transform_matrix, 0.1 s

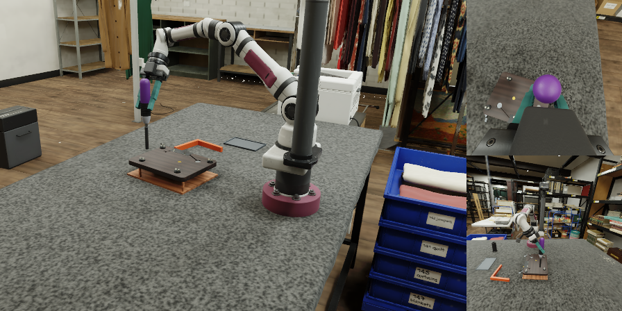R 499 13 231, -3 57 -82, 100 5 -1, 32. Camera -286 1144 587, 36 -86 -36, -92 -40 4
matrix: -0.035 0.999 -0.035 0.499 0.820 0.049 0.570 0.013 0.571 -0.009 -0.821 0.231; gripper: 0.032

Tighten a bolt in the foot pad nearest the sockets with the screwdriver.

matrix: 0.063 0.997 0.035 0.498 0.818 -0.071 0.570 -0.035 0.571 -0.008 -0.821 0.236; gripper: 0.000
